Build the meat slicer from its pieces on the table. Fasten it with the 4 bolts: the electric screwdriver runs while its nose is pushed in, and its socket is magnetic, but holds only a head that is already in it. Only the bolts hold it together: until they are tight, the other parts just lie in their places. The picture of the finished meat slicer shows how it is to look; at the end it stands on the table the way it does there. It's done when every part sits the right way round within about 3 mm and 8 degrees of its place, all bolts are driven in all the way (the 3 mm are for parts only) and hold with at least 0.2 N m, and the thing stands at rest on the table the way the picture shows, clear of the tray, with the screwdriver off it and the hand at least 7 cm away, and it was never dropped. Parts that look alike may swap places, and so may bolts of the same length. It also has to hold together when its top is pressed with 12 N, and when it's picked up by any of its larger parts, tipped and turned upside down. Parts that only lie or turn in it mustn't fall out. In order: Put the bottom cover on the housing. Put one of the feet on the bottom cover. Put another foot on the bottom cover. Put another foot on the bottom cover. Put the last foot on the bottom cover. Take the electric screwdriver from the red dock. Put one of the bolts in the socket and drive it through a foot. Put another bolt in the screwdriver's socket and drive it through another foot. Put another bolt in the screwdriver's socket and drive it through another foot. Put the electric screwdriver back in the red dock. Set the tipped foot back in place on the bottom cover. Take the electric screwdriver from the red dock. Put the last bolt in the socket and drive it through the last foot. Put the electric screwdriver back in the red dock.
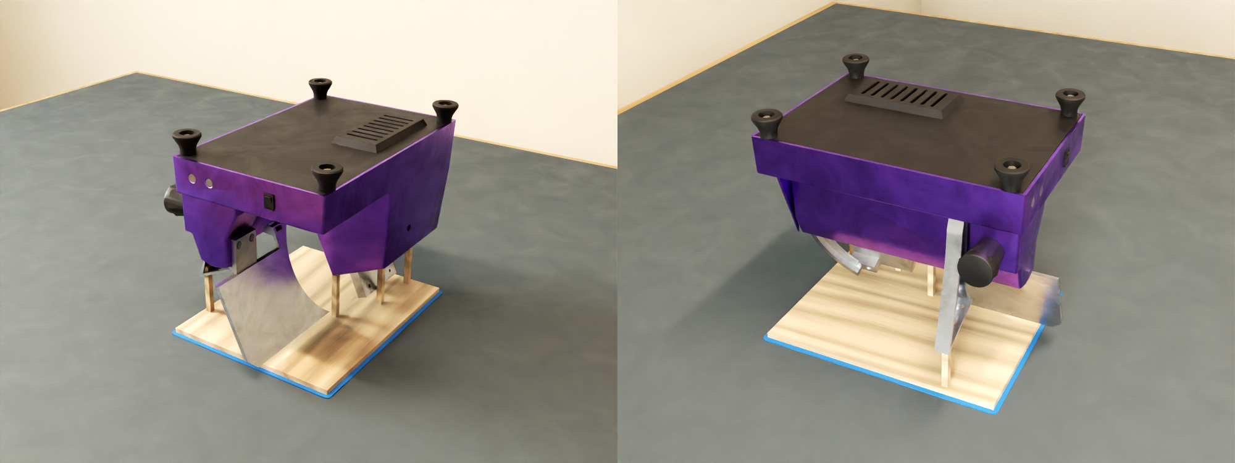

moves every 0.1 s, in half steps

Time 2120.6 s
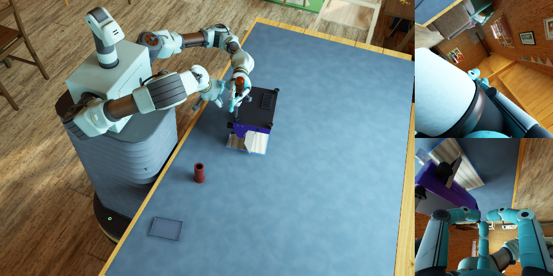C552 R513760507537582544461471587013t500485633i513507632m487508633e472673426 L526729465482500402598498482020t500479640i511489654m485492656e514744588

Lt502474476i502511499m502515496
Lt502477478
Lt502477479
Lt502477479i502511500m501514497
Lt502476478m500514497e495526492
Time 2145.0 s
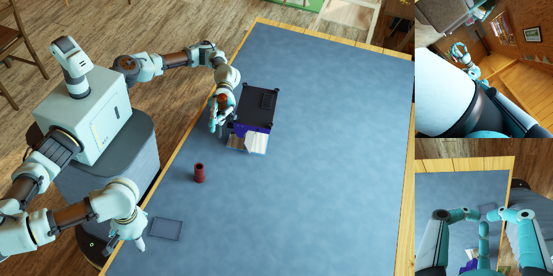C552 R450740346500600500443500582013t500485633i513507632m487508633e383681322 L509716430482499402598499482021t500481641i510490653m481489657e498740551

Lt502475477i499513496
Lt502473475i501512497m504515497
Lt502474476i503510499
Lt502473475i504509500m504516496
Lt502475476
Lt502474476i504508500
Lt502476477i504508501
Lt502477478
Lt502476478i504508501
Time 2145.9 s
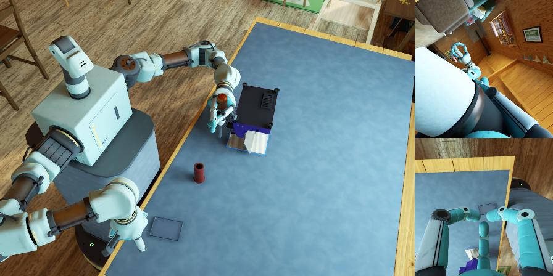C552 R450740346500600500443500582013t500485633i513507632m487508633e383681322 L509716430482499402598499482019t500477638i511490654m487493655e498740551

Lt502477479i501509499m498513498
Lt502477479
Lt502475477
Lt502473476
Lt502473475i501510500
Lt502475477m497513498
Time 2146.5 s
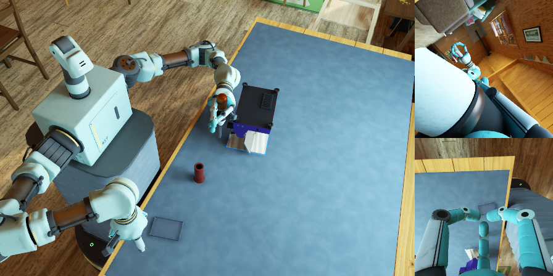C552 R450740346500600500443500582013t500485633i513507632m487508633e383681322 L509716430482499402598499482019t500478639i511489654m487493655e498740551

Lt502477479
Lt502477479i502509500
Lt502476478
Lt502474477i501511499m498512499
Lt502474477i497513498
Lt502474476i495515498m498511499
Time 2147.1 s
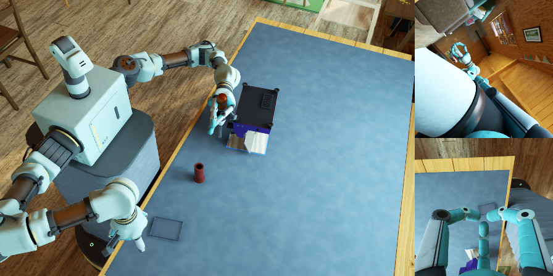C552 R450740346500600500443500582013t500485633i513507632m487508633e383681322 L509716430482499402598499482022t500486644i518483657m483492656e498740551

Lt502471475i494516497m499512498
Lt502471475m501513498
Lt502475477i497515497m500513498
Lt502475477i500513498
Lt502472475i500513498m502514498
Lt502472475m504514497
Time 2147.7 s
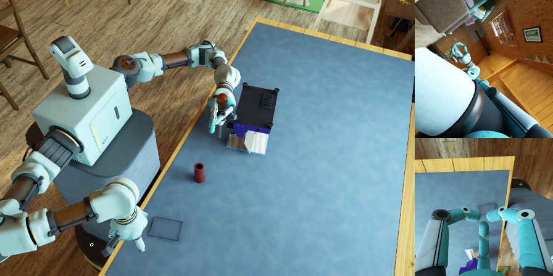C552 R450740346500600500443500582013t500485633i513507632m487508633e383681322 L509716430482499402598499482024t500481641i512487655m479489657e498740551

Lt502474476
Lt502472474i501513499
Lt502472474m503514497
Lt502474475i501513499m503514497
Lt502476477i501513498
Lt502476478
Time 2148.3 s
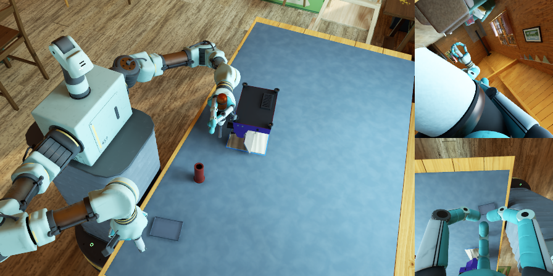C552 R450740346500600500443500582013t500485633i513507632m487508633e383681322 L509716430482499402598499482023t500477638i513487655m485492655e498740551

Lt502477478i500513498m502513497
Lt502475476
Lt502472475i500513498
Lt502475477
Lt502476478
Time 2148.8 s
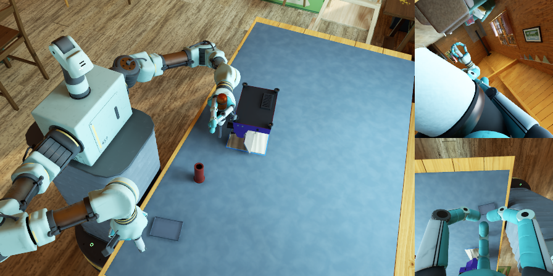C552 R450740346500600500443500582013t500485633i513507632m487508633e383681322 L509716430482499402598499482017t500481641i511489654m487493655e498740551

Lt502474476i500513499m499512498
Lt502472475
Lt502472475i501512499m499511498
Lt502472474i501512499m498511498
Lt502471474
Lt502471474i501512499m499512498
Lt502474475i501512499m500512498
